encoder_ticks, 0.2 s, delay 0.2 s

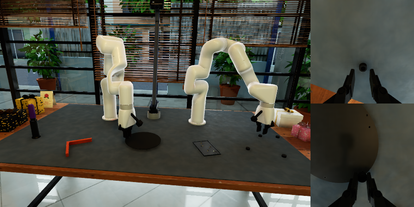R joints 58 10 -27 138 8 33 -35, 424 -109 59, 0 0 -100, 87 -50 0, 20. L joints -31 11 -32 139 11 32 -131, 246 706 51, 0 0 -100, -87 -50 0, 33. Camera 1378 136 528, -95 -9 -29, -10 100 2
2713,2160,1744,3618,2139,2426,1655,20,1696,2169,1687,3633,2170,2412,552,33

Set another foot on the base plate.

2707,2177,1751,3622,2154,2408,1642,0,1695,2169,1687,3633,2170,2412,552,33
